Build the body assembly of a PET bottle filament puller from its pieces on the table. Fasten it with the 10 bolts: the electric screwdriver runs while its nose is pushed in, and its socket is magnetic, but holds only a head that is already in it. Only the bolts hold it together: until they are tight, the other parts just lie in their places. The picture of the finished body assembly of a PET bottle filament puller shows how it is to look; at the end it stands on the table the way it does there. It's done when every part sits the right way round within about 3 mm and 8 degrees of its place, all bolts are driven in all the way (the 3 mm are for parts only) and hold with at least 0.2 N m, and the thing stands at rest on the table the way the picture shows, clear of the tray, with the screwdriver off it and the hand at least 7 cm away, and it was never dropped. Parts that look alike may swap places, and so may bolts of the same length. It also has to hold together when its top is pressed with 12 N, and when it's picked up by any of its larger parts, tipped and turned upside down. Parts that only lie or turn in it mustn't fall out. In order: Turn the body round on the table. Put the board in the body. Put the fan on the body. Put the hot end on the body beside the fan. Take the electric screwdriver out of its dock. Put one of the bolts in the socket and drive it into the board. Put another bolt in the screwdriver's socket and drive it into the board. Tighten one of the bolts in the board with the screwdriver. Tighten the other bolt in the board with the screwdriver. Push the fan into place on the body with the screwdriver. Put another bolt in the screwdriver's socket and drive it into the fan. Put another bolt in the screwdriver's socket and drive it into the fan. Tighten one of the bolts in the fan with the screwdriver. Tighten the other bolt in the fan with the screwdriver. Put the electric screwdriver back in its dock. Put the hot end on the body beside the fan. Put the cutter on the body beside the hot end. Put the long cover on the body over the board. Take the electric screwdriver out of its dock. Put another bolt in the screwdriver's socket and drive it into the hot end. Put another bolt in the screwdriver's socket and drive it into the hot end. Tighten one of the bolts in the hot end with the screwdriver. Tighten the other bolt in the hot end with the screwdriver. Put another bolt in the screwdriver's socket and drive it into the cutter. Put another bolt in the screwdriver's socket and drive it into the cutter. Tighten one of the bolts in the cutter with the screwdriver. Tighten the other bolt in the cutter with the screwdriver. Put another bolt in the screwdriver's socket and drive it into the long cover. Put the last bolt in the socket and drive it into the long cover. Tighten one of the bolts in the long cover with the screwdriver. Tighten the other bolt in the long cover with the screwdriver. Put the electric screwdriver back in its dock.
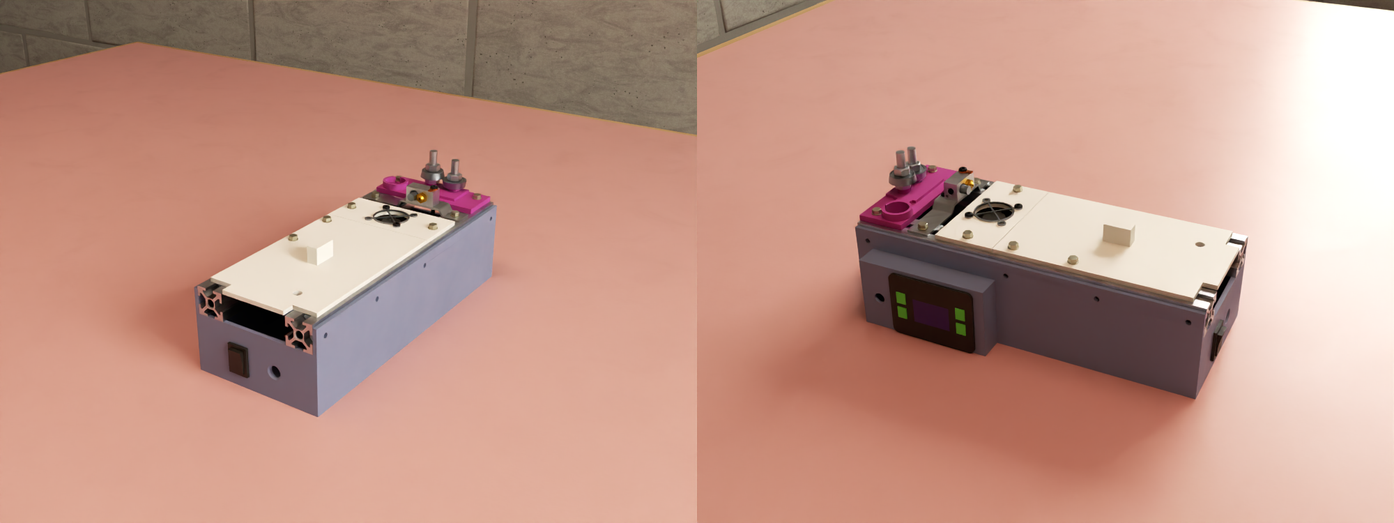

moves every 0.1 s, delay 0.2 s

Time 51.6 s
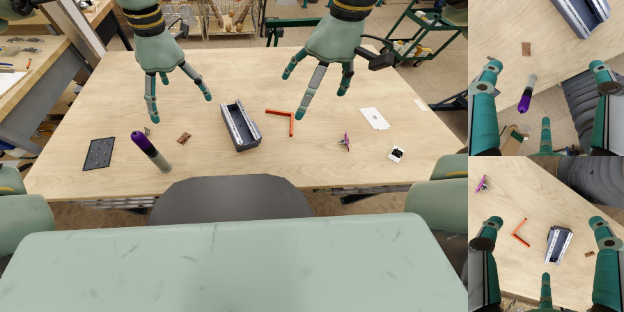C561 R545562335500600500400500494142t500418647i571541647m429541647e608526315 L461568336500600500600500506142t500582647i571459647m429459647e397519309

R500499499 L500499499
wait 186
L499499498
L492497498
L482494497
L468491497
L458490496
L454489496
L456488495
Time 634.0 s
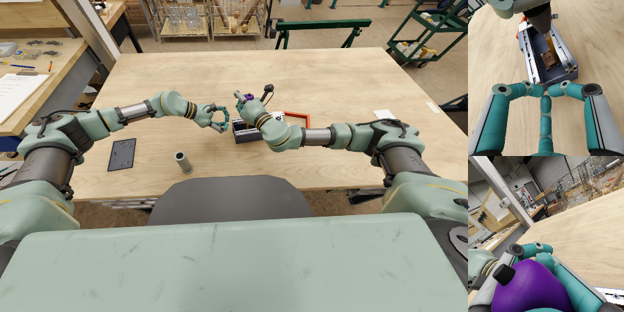C561 R503600369446503584541588523012t500504635i487492557m519487585e603587307 L495630359580558514522493403008t500512633i510494633m490494632e397579304

Ri528521464
Ri528520463
Ri527520462
Ri528521464
Ri528520463
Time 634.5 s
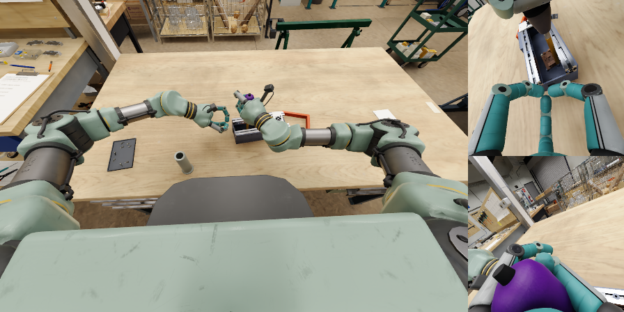C561 R503600369446503584541588523012t500504635i487492557m519487585e603587306 L495630359580558514522493403008t500512633i510494633m490494632e397579304

Ri527520462
Ri528521464
Ri528520463
Ri527520462
Ri528521464
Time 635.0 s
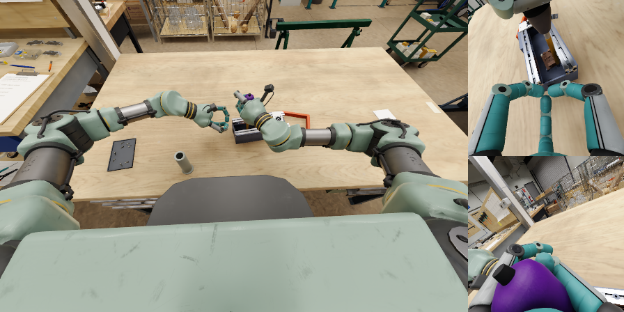C561 R503600369446502584540588524012t500504635i487492557m519487585e603587306 L495630359580558514522493403008t500512633i510494633m490494632e397579304

Ri528520463
Ri527520462
Ri528521464
Ri528521463
Ri527520462
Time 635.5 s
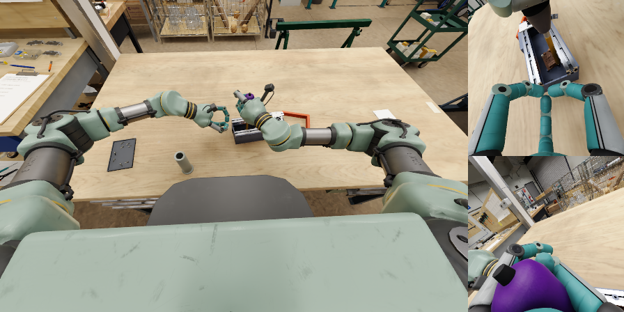C561 R503599369446502584540589523012t500504635i487492557m519487585e603587306 L495629359580558514522493403008t500512633i510494633m490494632e397579304

Rt500503499i528521464
Ri528521463
R500497498499500500500i527520462
Ri528521464
R502498499i528521463
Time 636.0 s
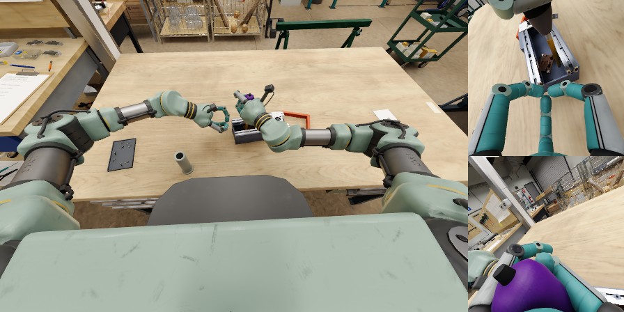C561 R503600369446503584539590522012t500503636i487492557m519487585e603587306 L495630359580558514522493403008t500512633i510494633m490494632e397579304

R507498501i527520462
R510498502i528521464
R508498501i528521463
Rt500503498i527520462
Ri528521464
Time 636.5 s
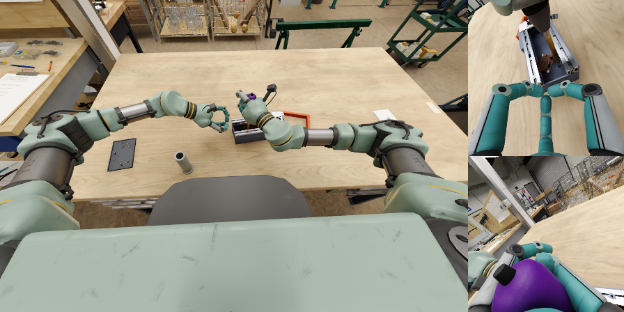C561 R506600369446503584538590522012t500503636i487492557m519487585e605587305 L495629359580558514522493403008t500512633i510494633m490494632e397579304

R500497499i528521463
R500496498i527520462
R501495498i528521464
Ri528521463
R501496499i527520462
